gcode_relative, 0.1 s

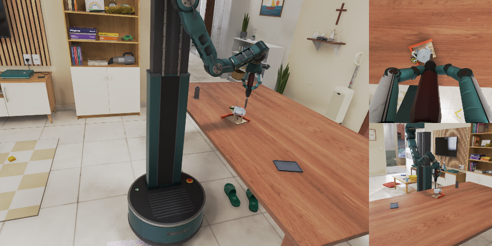R 35 462 240, -4 -1 -100, 86 -51 -3, 26, tips 0 -22 149, 17 10 149, -18 10 149. Base. Camera 1170 -376 627, -84 33 -44, 33 94 8

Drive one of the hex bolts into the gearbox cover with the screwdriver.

G91 G1 X-0.1 Y-0.2 Z-0.7 A0.0 B0.0 C0.0 S10.5
